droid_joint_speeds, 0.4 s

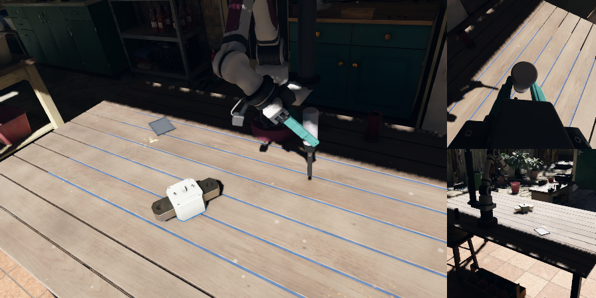R joints -16 24 103 18 84 -148, 299 245 226, -33 56 -76, 87 49 -1, 33. Camera 872 454 650, -63 -51 -59, -54 83 -14

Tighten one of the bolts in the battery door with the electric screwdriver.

[0.53, 0.14, -0.20, -0.09, 0.11, -0.07, 1.00]
